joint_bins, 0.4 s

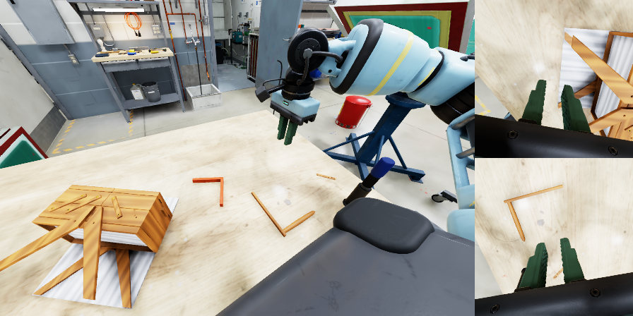R joints 148 65 -104 111 -73 97 -43, 447 -342 280, 0 0 -100, 100 -2 0, 19. L joints 119 67 -76 114 -84 103 94, 447 342 237, 0 0 -100, 71 -71 0, 22. Torso joints 391. Base. Head -30 42. Camera 192 -41 541, 64 -37 -67, -50 -87 0

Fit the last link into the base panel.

128 128 128 128 128 128 128 44 128 128 128 128 128 128 128 51 128 126 75 123 128 128
